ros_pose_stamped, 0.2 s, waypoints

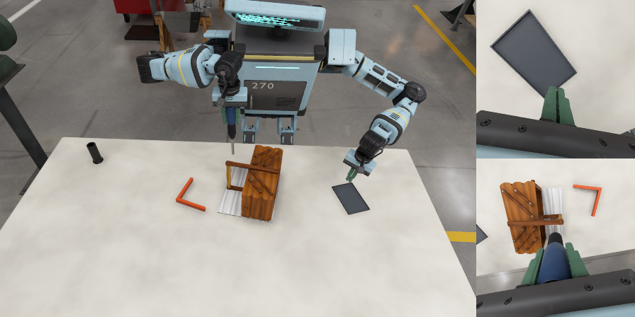R 427 -166 1135, 0 2 -100, 0 -100 -2, 34. L 404 321 829, 0 -15 -99, -56 -82 12, 2. Base. Camera 1283 -98 1823, -70 -4 -71, -5 100 0
right_pose: {position: {x: 0.4266, y: -0.1659, z: 1.1353}, orientation: {x: -1.000, y: -0.002, z: 0.002, w: 0.012}}
right_gripper: {position: 0.0340}
left_pose: {position: {x: 0.4041, y: 0.3214, z: 0.8291}, orientation: {x: 0.953, y: -0.294, z: 0.021, w: 0.072}}
left_gripper: {position: 0.0017}
base: {forward: 0.0000, left: 0.0000, turn_left: 0.000}

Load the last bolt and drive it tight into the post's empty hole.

right_pose: {position: {x: 0.4240, y: -0.1197, z: 1.1438}, orientation: {x: -0.998, y: -0.003, z: -0.001, w: 0.055}}
right_gripper: {position: 0.0006}
left_pose: {position: {x: 0.4056, y: 0.3206, z: 0.8378}, orientation: {x: 0.982, y: -0.156, z: 0.016, w: 0.106}}
left_gripper: {position: 0.0000}
base: {forward: 0.0000, left: -0.0001, turn_left: 0.000}
